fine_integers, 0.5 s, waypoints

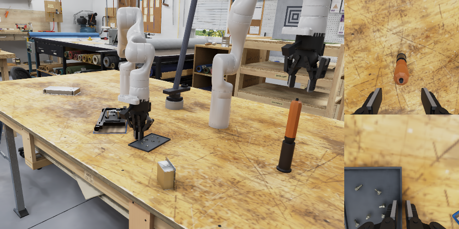R 455 216 791, 0 -1 -100, 15 -99 1, 12. L 251 715 1052, 0 0 -100, -35 -94 0, 60. Camera 1137 976 1203, -72 -62 -31, -67 74 5
45451,21568,79089,31259,2407,-4,1201,25095,71535,105158,30924,-5513,9,6006

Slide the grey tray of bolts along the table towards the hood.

45454,21595,78626,31266,2413,10,0,25086,71543,105155,30922,-5513,9,6005
